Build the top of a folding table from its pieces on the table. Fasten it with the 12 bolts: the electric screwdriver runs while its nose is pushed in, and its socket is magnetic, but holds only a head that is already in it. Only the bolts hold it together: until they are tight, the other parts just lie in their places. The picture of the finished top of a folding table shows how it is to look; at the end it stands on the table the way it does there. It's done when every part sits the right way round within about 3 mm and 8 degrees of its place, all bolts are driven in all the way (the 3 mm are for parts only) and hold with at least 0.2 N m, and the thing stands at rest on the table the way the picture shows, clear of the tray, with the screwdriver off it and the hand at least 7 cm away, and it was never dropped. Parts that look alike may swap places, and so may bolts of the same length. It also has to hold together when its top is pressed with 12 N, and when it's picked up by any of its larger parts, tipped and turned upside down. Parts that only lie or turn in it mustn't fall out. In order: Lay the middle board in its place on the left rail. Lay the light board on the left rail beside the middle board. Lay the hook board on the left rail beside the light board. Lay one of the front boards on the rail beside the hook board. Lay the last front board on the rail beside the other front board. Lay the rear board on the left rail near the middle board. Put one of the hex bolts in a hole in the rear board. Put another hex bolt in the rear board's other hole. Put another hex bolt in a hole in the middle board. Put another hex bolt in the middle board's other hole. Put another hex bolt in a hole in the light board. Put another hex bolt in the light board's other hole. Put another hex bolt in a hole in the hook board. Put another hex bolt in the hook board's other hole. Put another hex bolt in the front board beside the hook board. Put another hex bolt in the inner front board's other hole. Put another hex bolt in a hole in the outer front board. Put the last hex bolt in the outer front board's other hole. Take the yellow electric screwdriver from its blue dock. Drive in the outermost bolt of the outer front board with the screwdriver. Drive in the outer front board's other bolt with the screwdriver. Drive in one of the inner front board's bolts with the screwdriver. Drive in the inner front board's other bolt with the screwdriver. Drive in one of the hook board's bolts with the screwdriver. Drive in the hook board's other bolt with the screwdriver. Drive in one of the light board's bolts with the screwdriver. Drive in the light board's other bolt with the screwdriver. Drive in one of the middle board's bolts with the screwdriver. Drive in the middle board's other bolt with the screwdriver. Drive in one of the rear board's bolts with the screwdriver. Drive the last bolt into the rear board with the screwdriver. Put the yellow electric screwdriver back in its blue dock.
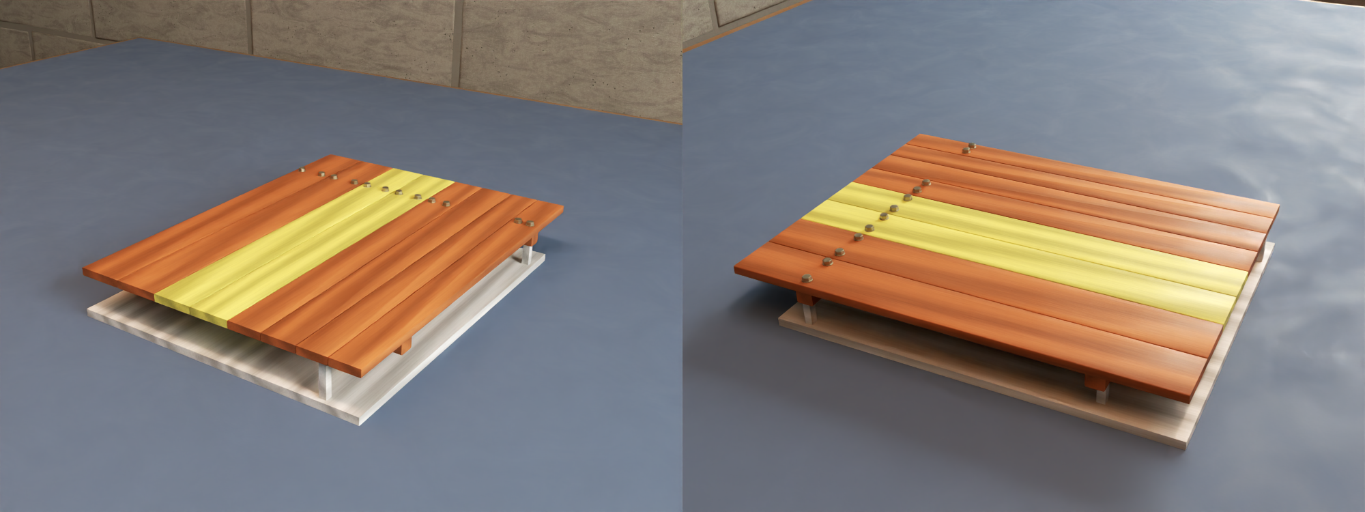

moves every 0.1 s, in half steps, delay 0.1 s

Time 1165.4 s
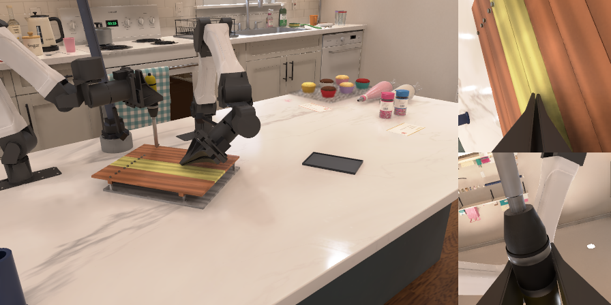C522 R452570520576500565435501576031 L467602481425561476551577537002

hold
R474598504
hold
hold
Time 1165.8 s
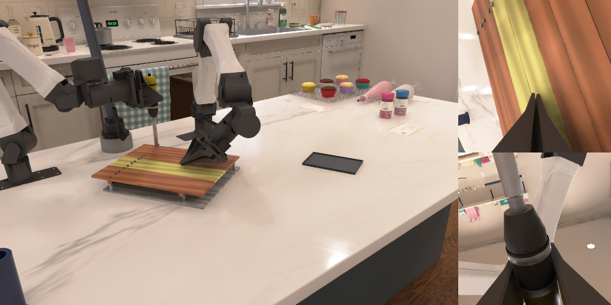C522 R452570520576500565435501576031 L467602481425561476551577537002

R477600504
hold
hold
hold
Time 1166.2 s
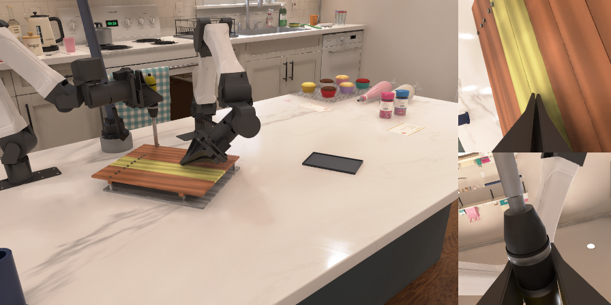C522 R452570520576500565435501576031 L467602481425561476551577537002

hold
hold
hold
hold
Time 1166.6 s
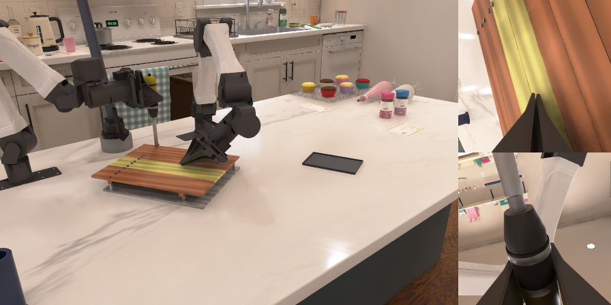C522 R452570520576500565435501576031 L467602481425561476551577537002

R477600504
hold
hold
hold
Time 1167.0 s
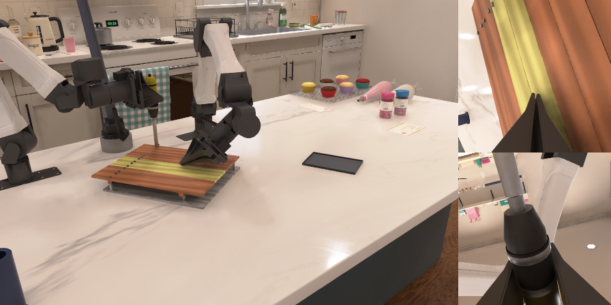C522 R452570520576500565435501576031 L467602481425561476551577537002

hold
hold
hold
hold
